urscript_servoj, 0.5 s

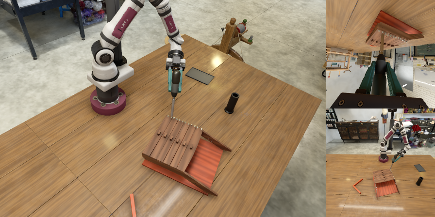R joints -64 30 123 -88 96 126, 292 124 204, 59 -71 -38, 77 64 0, 29. Camera 682 -484 829, -41 56 -72, 75 65 8
servoj([-1.1102, 0.5299, 2.1460, -1.5372, 1.6708, 2.2066])
rq_move(162)

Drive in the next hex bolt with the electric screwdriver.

servoj([-0.8306, 0.2482, 2.1428, -1.3106, 1.3347, 1.9195])
rq_move(255)
